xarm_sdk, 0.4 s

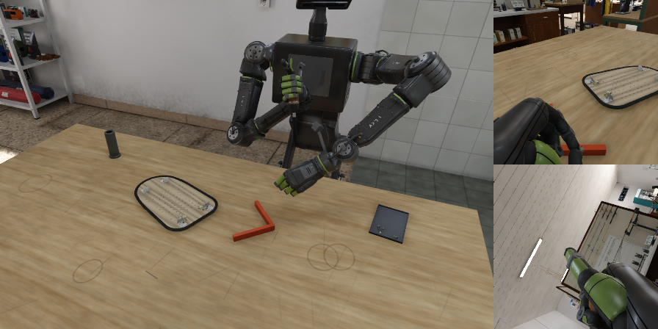R 375 43 408, 61 63 49, 62 -76 21, 0, tips 66 95 80, 21 32 67, 6 29 60, -11 27 59, -29 44 73. L 492 31 105, -24 -55 -80, -87 49 -7, 0, tips 18 -40 105, 19 -53 107, 6 -43 67, -10 -41 60, -22 -40 55. Base. Camera 1330 255 728, -78 -32 -54, -38 93 0
right.set_servo_cartesian([375.0, 42.9, 408.3, 23.1, -57.9, -160.6])
right.set_gripper_position(0)
right.move_thumb(65.6, 95.2, 79.5)
right.move_index(21.5, 32.3, 66.5)
right.move_middle(5.5, 29.0, 59.6)
right.move_ring(-10.9, 26.6, 58.6)
right.move_little(-28.6, 43.8, 73.4)
left.set_servo_cartesian([492.2, 31.3, 104.6, -175.0, -36.6, -122.4])
left.set_gripper_position(0)
left.move_thumb(17.9, -40.1, 105.0)
left.move_index(19.1, -53.5, 106.6)
left.move_middle(6.2, -43.5, 67.5)
left.move_ring(-9.9, -41.4, 60.4)
left.move_little(-21.7, -39.9, 55.0)
base.move(0.0, 0.0, 0.0)

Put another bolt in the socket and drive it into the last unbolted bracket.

right.set_servo_cartesian([374.9, 44.0, 409.4, 23.3, -58.0, -160.7])
right.move_thumb(64.1, 95.4, 80.6)
right.move_index(21.5, 33.5, 63.1)
right.move_middle(5.4, 32.5, 58.4)
right.move_ring(-11.6, 29.5, 55.1)
right.move_little(-28.7, 43.9, 72.3)
left.set_servo_cartesian([472.5, 32.9, 116.8, -167.1, -60.4, -133.1])
left.move_thumb(18.0, -41.5, 103.8)
left.move_index(19.0, -51.8, 105.7)
left.move_middle(5.9, -43.7, 67.1)
left.move_little(-21.5, -39.8, 55.1)
base.move(0.1, 0.1, 0.0)
